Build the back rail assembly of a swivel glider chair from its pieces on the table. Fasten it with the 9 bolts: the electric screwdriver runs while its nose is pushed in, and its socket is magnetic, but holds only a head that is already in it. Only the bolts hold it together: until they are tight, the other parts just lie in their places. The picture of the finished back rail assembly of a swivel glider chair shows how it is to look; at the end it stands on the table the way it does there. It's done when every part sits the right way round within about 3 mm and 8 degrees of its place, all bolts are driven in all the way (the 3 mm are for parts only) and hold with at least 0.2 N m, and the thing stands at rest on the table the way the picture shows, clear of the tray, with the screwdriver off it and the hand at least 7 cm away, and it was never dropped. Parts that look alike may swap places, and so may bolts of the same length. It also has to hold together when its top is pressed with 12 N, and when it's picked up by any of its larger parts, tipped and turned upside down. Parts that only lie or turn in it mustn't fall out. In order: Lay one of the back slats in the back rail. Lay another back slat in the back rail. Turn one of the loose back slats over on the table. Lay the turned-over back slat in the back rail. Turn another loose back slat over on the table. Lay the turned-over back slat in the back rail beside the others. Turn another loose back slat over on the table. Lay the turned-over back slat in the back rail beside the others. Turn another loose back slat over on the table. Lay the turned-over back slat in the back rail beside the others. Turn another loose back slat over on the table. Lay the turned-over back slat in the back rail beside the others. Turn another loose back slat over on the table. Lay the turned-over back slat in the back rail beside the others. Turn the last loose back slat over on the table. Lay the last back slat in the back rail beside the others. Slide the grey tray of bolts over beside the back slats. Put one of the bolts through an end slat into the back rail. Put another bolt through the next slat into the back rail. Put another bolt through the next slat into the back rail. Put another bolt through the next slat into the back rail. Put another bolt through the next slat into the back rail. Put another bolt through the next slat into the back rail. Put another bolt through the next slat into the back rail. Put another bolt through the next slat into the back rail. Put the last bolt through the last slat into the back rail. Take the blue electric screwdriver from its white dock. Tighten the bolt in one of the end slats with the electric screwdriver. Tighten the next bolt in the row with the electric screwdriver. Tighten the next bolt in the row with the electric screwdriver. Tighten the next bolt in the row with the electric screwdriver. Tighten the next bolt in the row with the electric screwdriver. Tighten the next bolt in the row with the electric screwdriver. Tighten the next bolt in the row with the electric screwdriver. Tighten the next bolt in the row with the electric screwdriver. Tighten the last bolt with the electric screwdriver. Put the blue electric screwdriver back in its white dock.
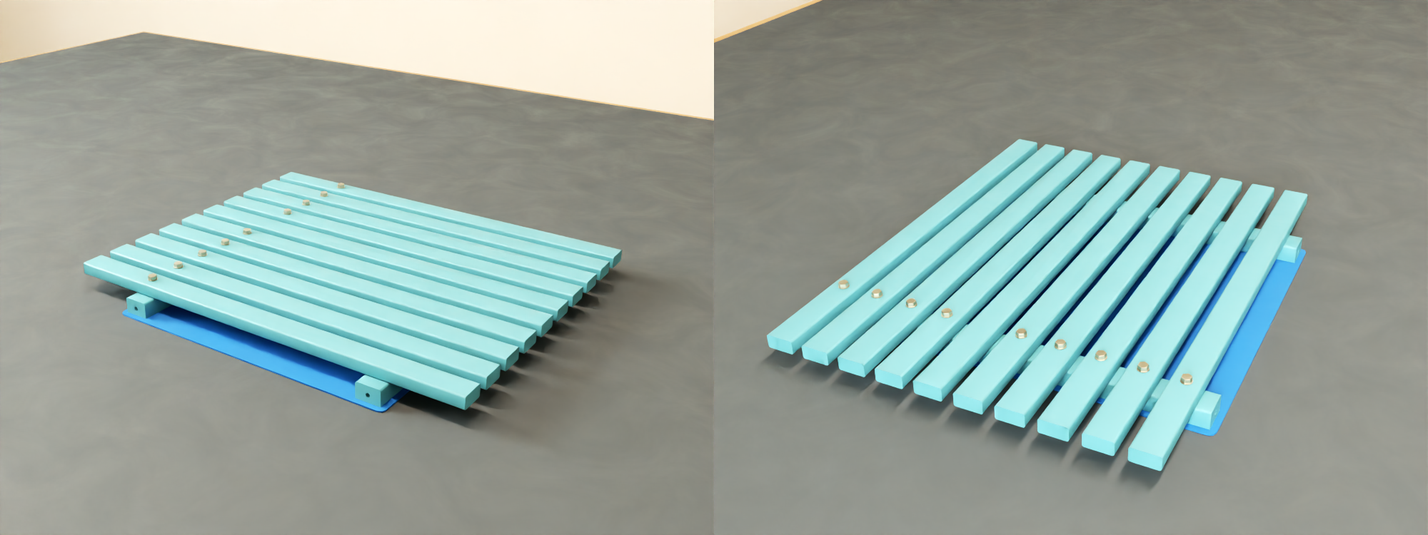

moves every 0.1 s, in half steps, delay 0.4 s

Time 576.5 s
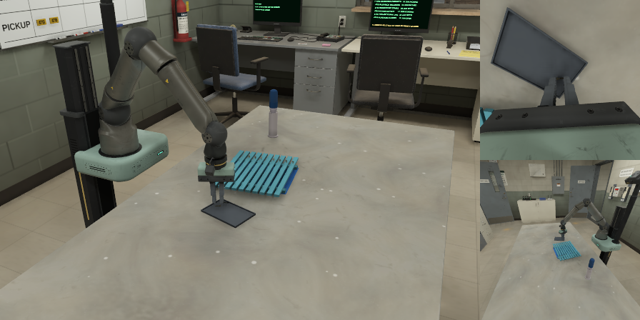C525 R482678548501600500400501506011e425558586

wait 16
R500498500
R502484499498502501500
R502466499498504501500
R502470499494514502500
R502488496487526502500
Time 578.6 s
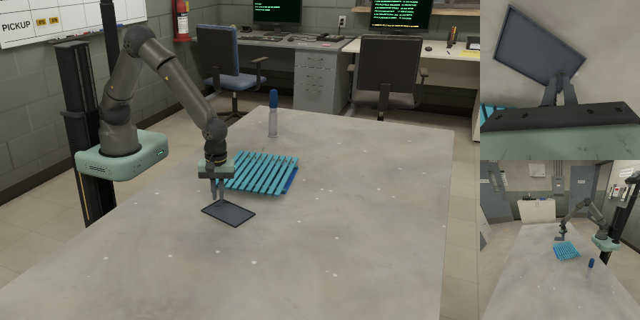C525 R482676549501600500400501506011e425557586

R502502496485530503500
R501506494485532503500
R500506493485532506500
R501506494485532506500
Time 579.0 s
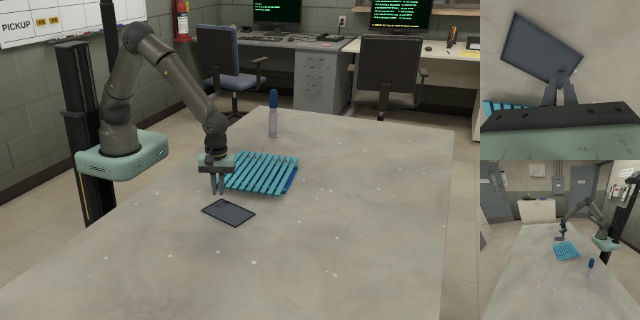C525 R482671549500600497401500512011e424555589

R501506497486532507500
R501506497486532507500
R499506496487532509500
R498506497488532511500
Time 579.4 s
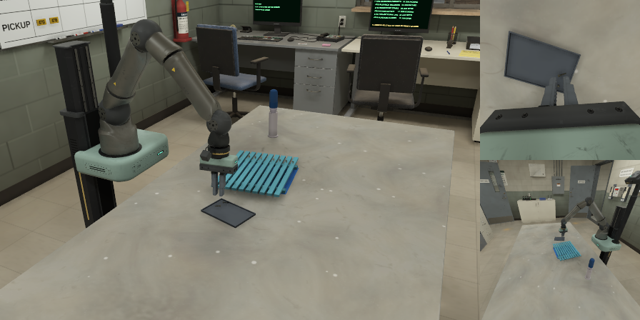C525 R482672548495599486406500535011e429554596

R499506498488532511500
R499504498488532511500
R499504498489532512500
R499506498489532512500
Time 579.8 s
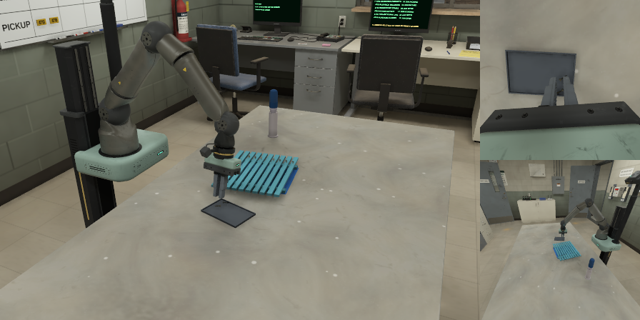C525 R482673547485596478418500558011e437557601

R497506499490532514500
R497504499492532513500
R498504501492532513500
R498504501493532514500
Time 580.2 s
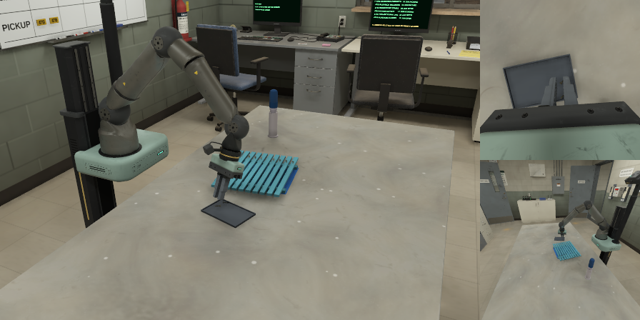C525 R482674546471593476435500576011e444562604

R498506501494532516500
R498506501496532515500
R499504503496532515500
R499504503498532516500
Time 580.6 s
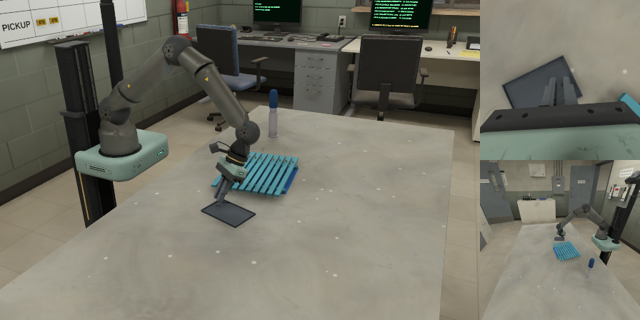C525 R481675546456587478456500590011e451569605

R498506504498532516500
R498506504498532516500
R501504504500528514500
R499502503501522512500
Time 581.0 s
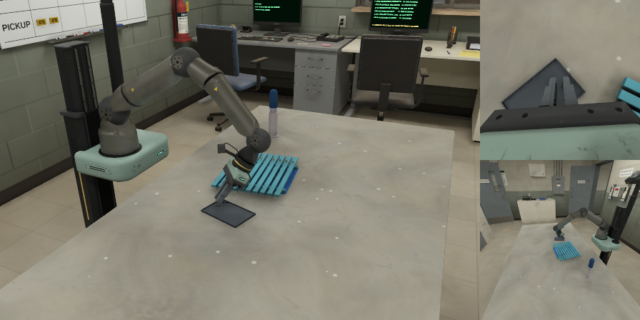C525 R481676547442580488480500598011e458579602

R499502503500514507500
hold
hold
hold
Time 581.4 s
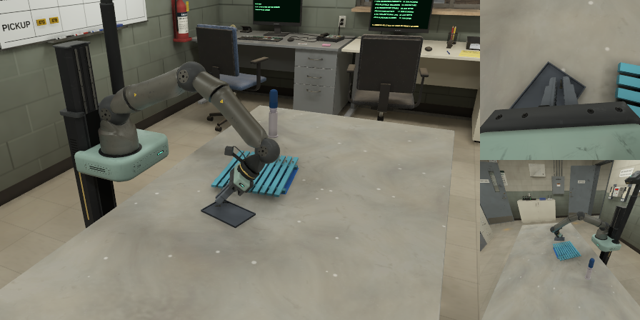C525 R481677548432573503504500600011e462590598

hold
hold
hold
hold
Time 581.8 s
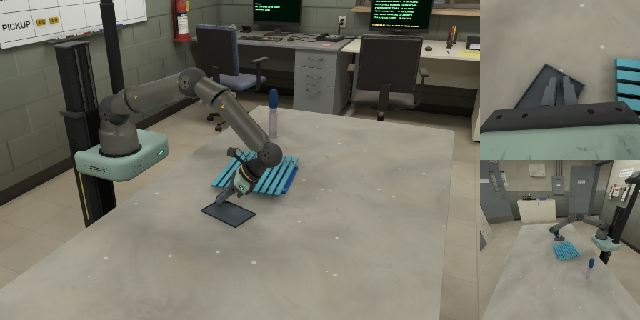C525 R481677548430571507510500599011e462593596

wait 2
R500502500
R499510498
R499514498
R500514500
R500510500
R500508500
R500506500
hold
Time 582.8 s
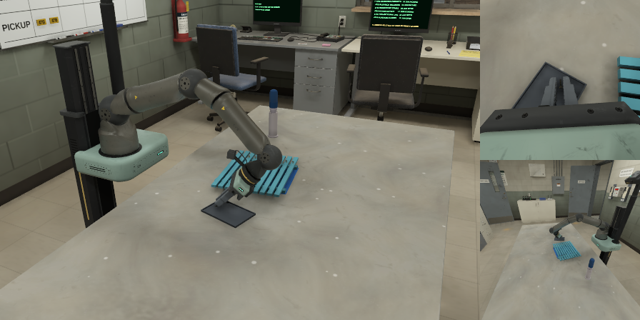C525 R481679548430571507510500599011e463594596

hold
hold
hold
hold
hold
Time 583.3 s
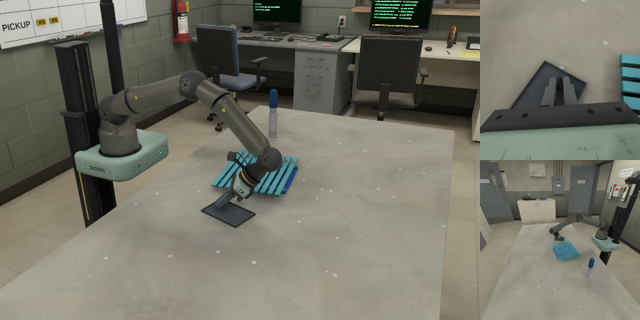C525 R481681548430571507510500599011e463595596

R500500500
R500500500502500499489
hold
R500500500500500500500
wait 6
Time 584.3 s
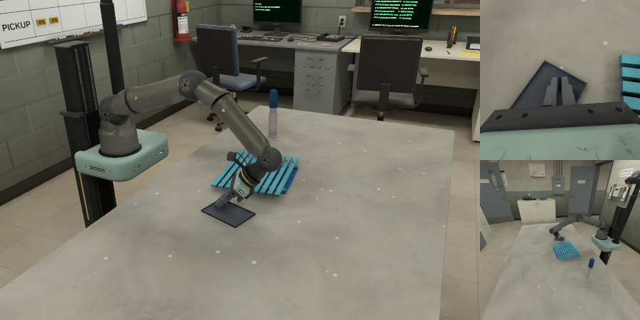C525 R481681548430571507510500599006e463595595

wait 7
R501492502
R501474504499498498500
R503462512500494493500
R509464528499486484500
R512474540500478478500
R515480548500476476500
R517484546502476474500
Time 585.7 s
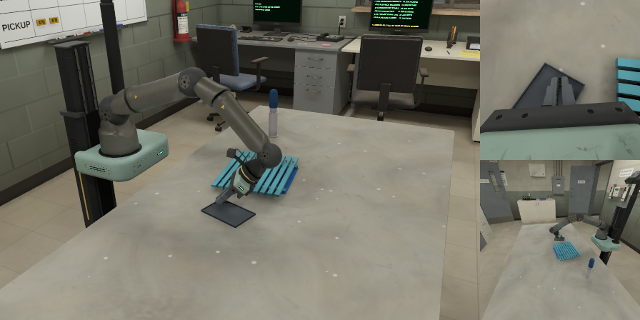C525 R481677549431572506509500600006e462592596

R515488548504476473500
R515492548504476473500
R515494548504476473500e465446533
R516496549507478474500
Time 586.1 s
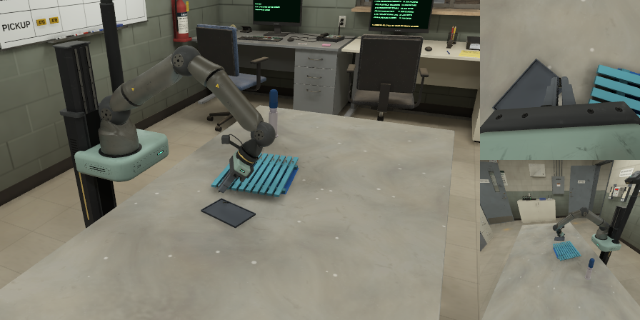C525 R484672558444582496493500600006e457576605

R516498549508478476500
R516498549509476477500
R516498552510476476500
R514500553512476475500
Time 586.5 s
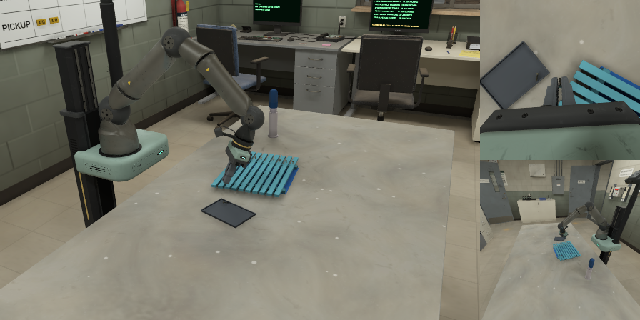C525 R487670569463592490474500597006e449563613

R514500553513476477500
R516500552513476477500
R516500552514476478500
R514498553515476480500
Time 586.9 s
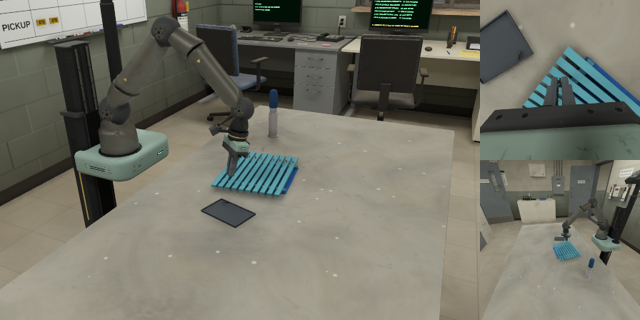C525 R491670580483598491457500590006e441554616

R513500554517476479500
R513500554518476480500
R513500554519476482500
R512498557519476482500
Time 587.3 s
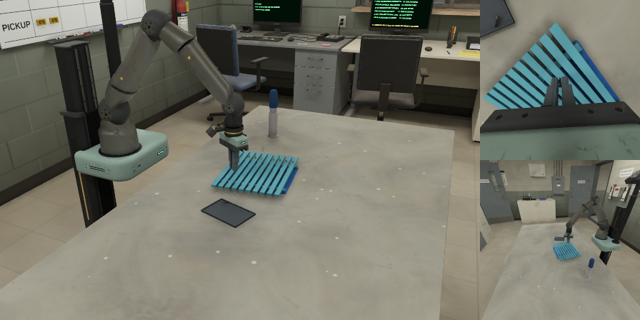C525 R494670592501600500440500580006e433549615

R512496557519478482500
R512498557520478484500
R511498555523476484500
R511498555524476486500
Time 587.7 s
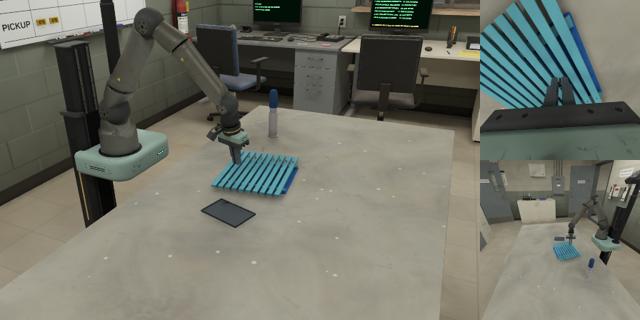C525 R497670604514598515426500568006e428547611

R511498555524476486500
R509500557523476487500e507524457
R507500553522478490500
R507504546520480491500
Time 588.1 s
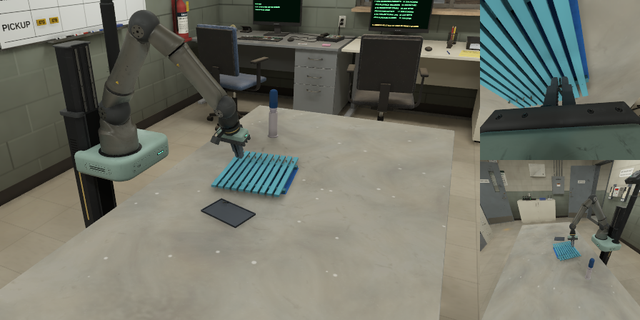C525 R500669617521592533415500553006e426548603

R503518527514488495500
R502522513506494498500
R502514506
R500504500
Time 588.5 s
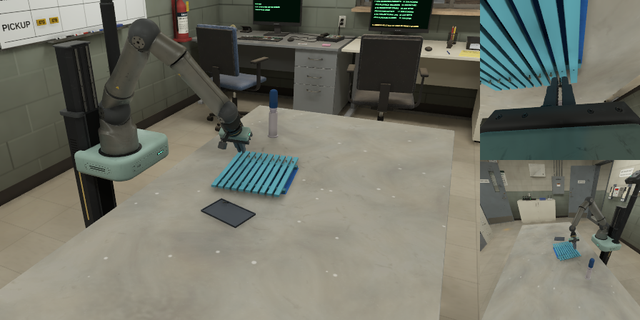C525 R502669629522583552407501537006e427554594

hold
hold
hold
hold
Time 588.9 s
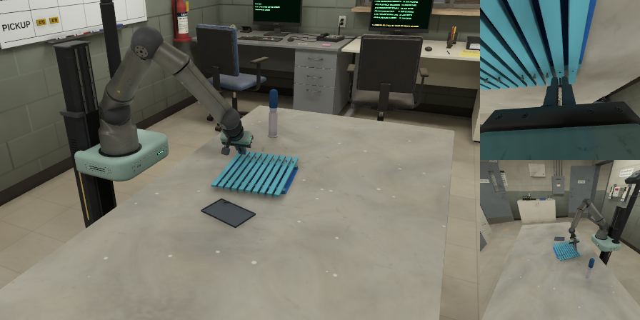C525 R502672632520580557406501533006e430559589

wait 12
R500504500
R499512503
R499516503
R501512502
R500510500
R500508500
hold
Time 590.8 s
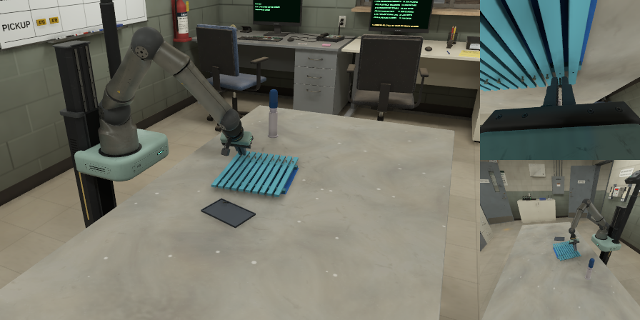C525 R502673632520580557406501533006e430559588

hold
hold
hold
hold
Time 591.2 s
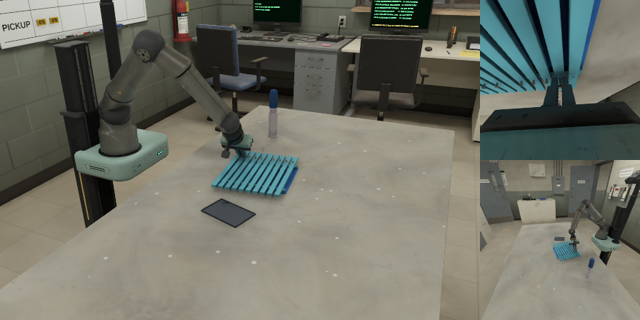C525 R502676632520580557406501533006e431561587

hold
hold
hold
hold
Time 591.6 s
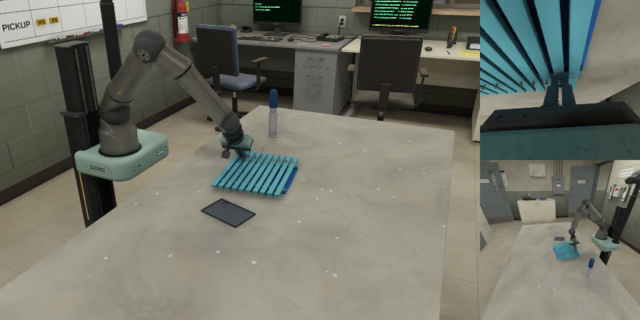C525 R502676632520580557406501533006e432561587

hold
hold
hold
hold
hold
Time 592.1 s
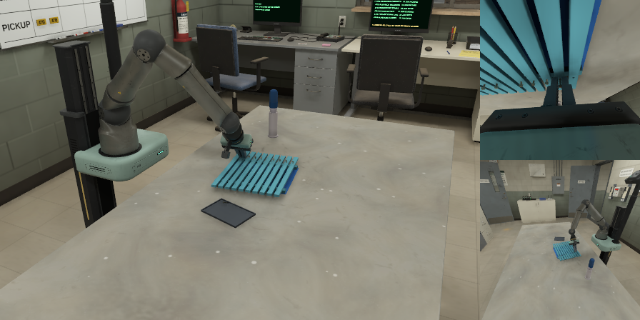C525 R502676632520580557406501533006e432561587

hold
hold
hold
hold
hold
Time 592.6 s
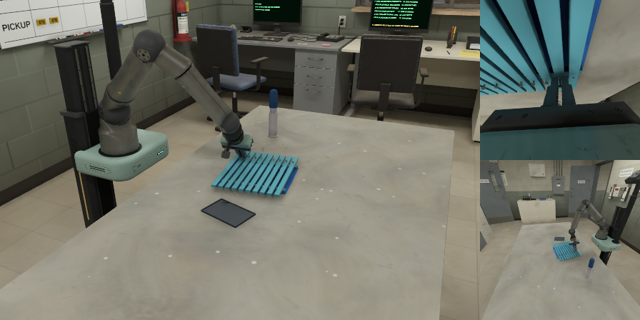C525 R502676632520580557406501533006e432561587

hold
hold
hold
hold
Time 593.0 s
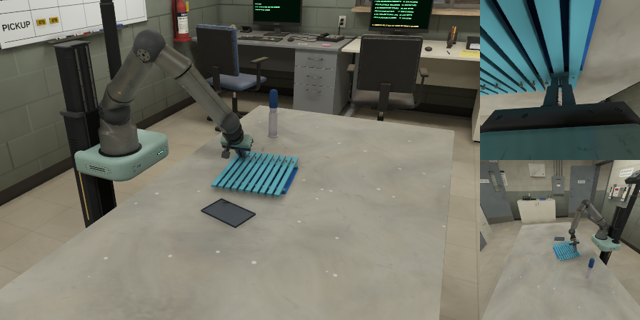C525 R502676632520580557406501533006e432561587

hold
hold
hold
hold
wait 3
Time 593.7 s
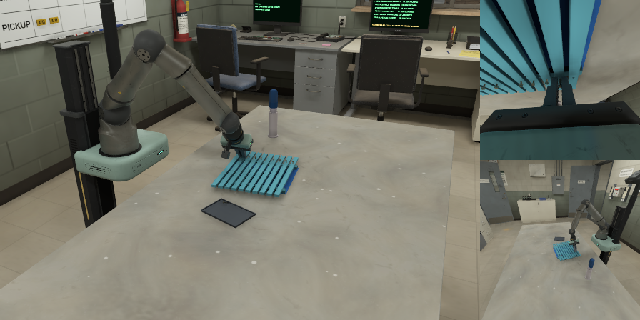C525 R502676632520580557406501533006e432561587

hold
hold
hold
hold
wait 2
